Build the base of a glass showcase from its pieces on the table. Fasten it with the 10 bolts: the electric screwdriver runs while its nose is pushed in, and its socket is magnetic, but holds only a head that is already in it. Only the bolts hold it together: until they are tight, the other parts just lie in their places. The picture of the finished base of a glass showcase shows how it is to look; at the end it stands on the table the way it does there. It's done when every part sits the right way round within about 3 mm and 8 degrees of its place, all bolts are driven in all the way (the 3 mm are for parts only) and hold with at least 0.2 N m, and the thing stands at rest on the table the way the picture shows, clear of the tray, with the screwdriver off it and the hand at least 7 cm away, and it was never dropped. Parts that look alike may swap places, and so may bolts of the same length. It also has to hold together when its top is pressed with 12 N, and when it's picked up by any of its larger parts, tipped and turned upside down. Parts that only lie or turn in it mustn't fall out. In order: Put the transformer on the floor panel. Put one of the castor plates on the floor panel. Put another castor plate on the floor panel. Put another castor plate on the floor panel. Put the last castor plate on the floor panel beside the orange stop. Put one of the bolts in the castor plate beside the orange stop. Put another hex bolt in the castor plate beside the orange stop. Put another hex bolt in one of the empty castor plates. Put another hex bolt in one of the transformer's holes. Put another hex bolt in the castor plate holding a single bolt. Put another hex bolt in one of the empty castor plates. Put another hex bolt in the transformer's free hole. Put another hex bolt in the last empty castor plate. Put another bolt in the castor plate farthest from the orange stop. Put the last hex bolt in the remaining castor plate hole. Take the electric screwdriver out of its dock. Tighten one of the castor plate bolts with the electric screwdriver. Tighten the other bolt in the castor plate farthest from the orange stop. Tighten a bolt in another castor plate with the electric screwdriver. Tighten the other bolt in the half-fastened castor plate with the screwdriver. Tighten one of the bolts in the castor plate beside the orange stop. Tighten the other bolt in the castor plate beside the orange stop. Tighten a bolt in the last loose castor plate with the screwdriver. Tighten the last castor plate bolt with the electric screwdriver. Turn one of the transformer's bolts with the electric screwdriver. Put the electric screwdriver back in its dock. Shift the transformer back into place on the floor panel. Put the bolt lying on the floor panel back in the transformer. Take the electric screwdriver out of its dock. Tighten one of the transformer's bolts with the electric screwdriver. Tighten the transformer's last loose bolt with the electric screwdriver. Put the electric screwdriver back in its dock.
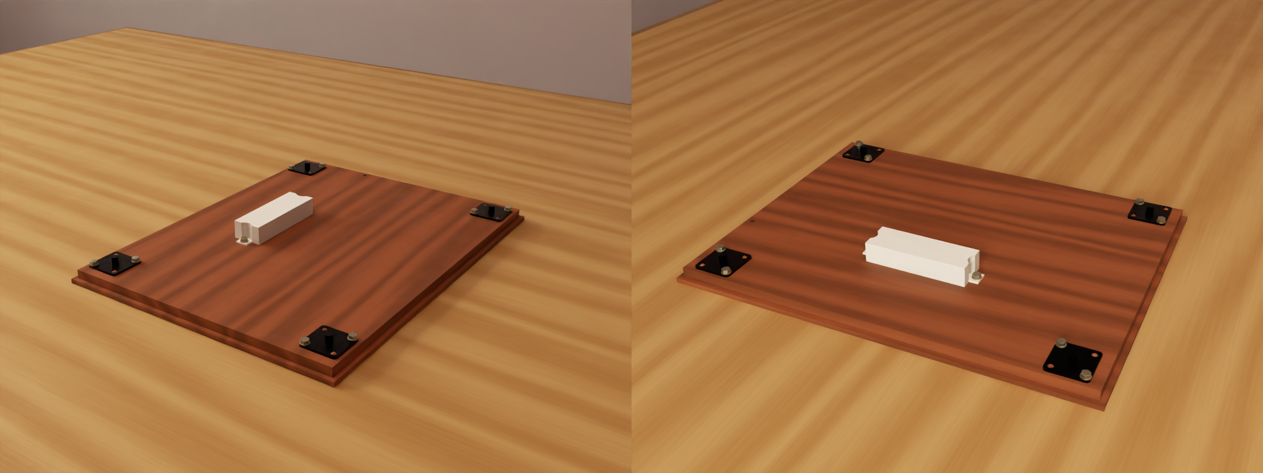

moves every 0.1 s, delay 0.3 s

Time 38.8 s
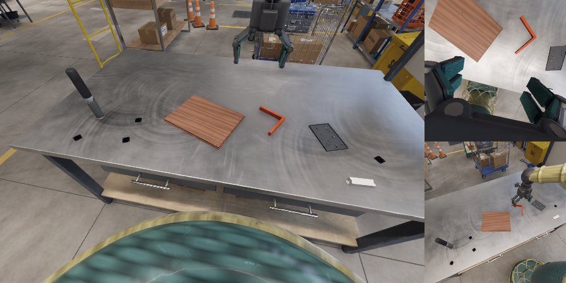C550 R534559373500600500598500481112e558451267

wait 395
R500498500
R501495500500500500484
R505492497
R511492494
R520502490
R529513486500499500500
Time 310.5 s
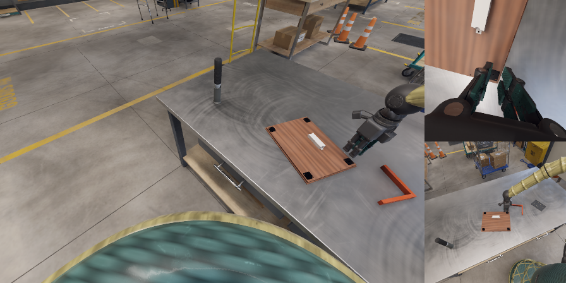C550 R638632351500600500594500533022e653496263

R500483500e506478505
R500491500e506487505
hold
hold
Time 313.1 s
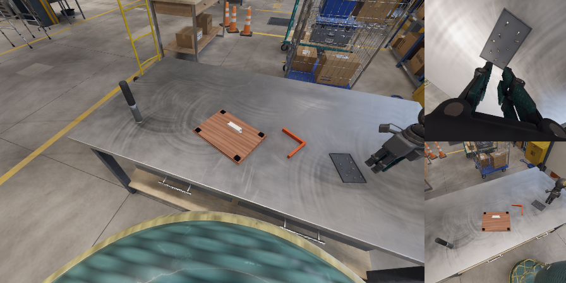C550 R651634336499600500597501523022e657495248

R482500520500496500500
R490499510
R494499504501499501500
hold
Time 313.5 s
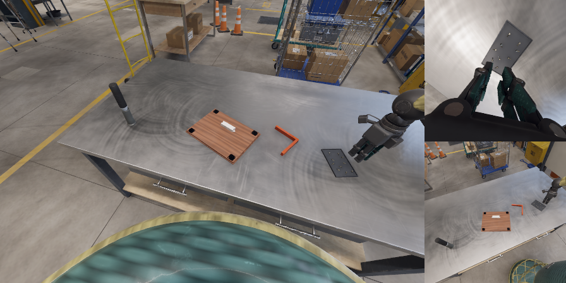C550 R641634348500600499595500531022e654495260

hold
hold
hold
hold
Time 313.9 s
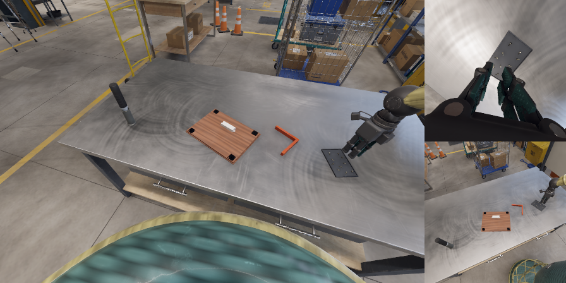C550 R638634351499600500594501533022e653495264

hold
hold
hold
hold
hold
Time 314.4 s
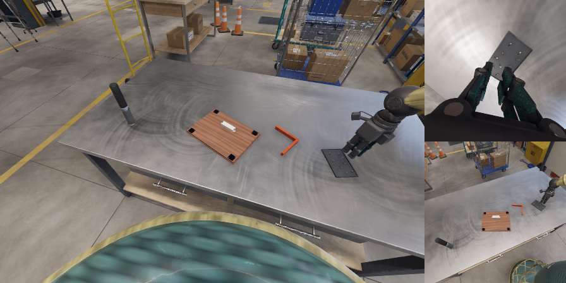C550 R638634351499600500594501533022e653495263

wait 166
R499498500
R499496500
R500490501501499500490
R502482503503498501500
R505477506505497502500
R508476511508495503500
R509480514509493504500e519515472
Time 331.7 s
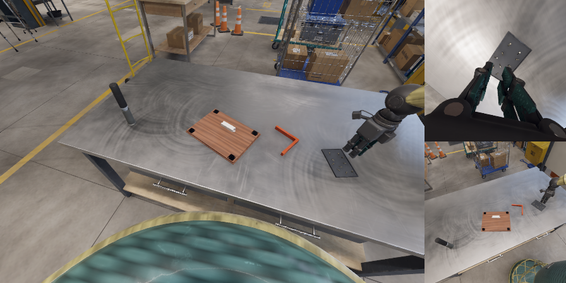C550 R638632351499600501594501533021e653494262

R509485513509493504500
R508491510507495503500
R504495507505497502500
R501498504
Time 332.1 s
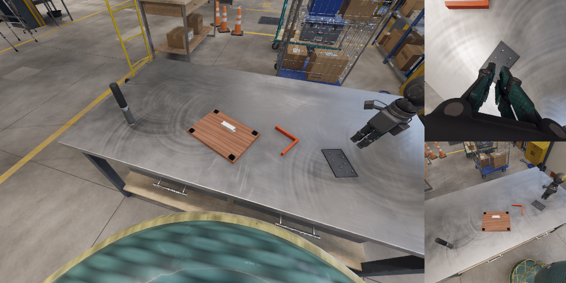C550 R641622356494599511592501540012e658497251

hold
hold
hold
hold
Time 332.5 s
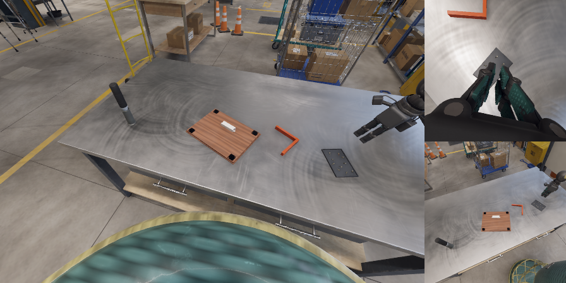C550 R644620359490598518589501545012e663502246

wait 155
R500500500500498500500
R499502499500495500500
R498504498500490500500
R497506496500483500500e514520493
R497509495501477500500
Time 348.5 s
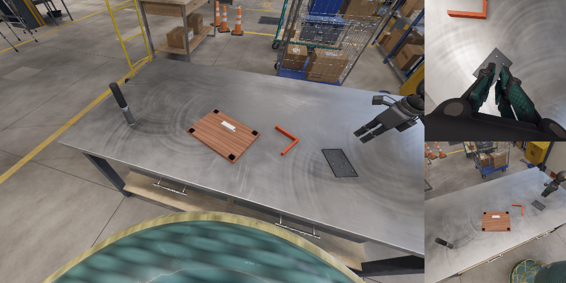C550 R644620359490598518589501546012e663502246

R498511494501473501500
R498512493501471501500
R497512493501469501500
R497511492501469502500e515530496
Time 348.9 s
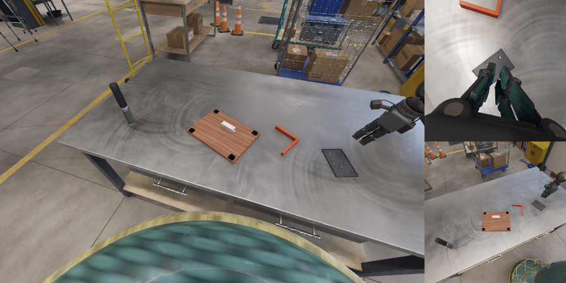C550 R643623357486598516575500566012e668509244

R498511491501470503500
R499511490501470504500
R498511491500469504500
R499510493500469505500
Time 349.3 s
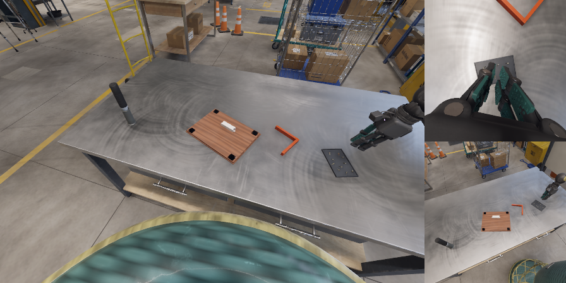C550 R642628354478597509539500592012e675522241

R500511493499470506500e505518509
R502511492499471507500
R503511492498471508500
R503510494496471509500
